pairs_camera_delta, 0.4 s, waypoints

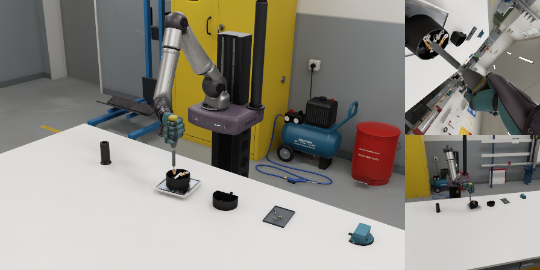R -130 13 1678, -30 42 -85, 94 27 -20, 0, tips 35 62 104, 20 35 73, 5 34 74, -9 28 69, -20 28 69. Base. Camera 880, 1 -92 -38

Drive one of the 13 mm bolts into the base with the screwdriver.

position x=+1 y=+3 z=+1 rotation rx=+0.4 ry=+0.0 rz=-0.1 thumb thumb_x=-3 thumb_y=+12 thumb_z=-7 index index_x=+1 index_y=+8 index_z=-21 middle middle_x=+0 middle_y=+9 middle_z=-24 ring ring_x=-2 ring_y=+15 ring_z=-17 little little_x=-2 little_y=+13 little_z=-23
